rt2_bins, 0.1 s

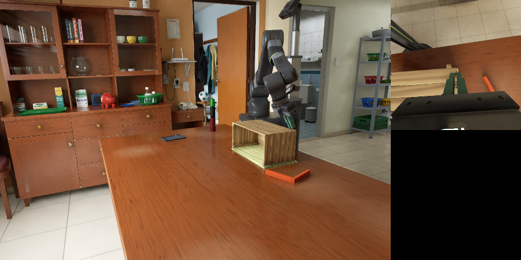R 105 598 945, -46 -13 -88, -26 97 -1, 6. Base. Camera 626 1699 1210, -7 -97 -23, -100 8 -3

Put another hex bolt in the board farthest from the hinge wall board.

0 129 128 127 128 128 128 255 128 128 128
